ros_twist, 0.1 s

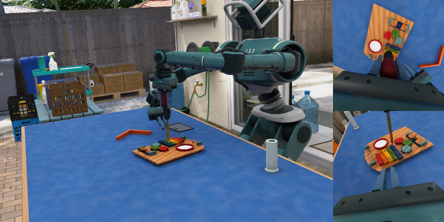R 504 -103 68, 7 83 -56, 100 -8 0, 12. L 546 37 209, 0 0 -100, 35 -94 0, 34. Base. Camera 1083 1354 520, -37 -90 -23, -92 39 -7

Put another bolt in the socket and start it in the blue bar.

right_twist: {linear: {x: 0.000, y: 0.000, z: 0.000}, angular: {x: 0.00, y: 0.00, z: 0.00}}
right_gripper: {position: 0.012}
left_twist: {linear: {x: -0.010, y: -0.001, z: -0.010}, angular: {x: 0.00, y: 0.00, z: 0.00}}
left_gripper: {position: 0.000}
cmd_vel: {linear: {x: 0.000, y: 0.000}, angular: {z: 0.00}}
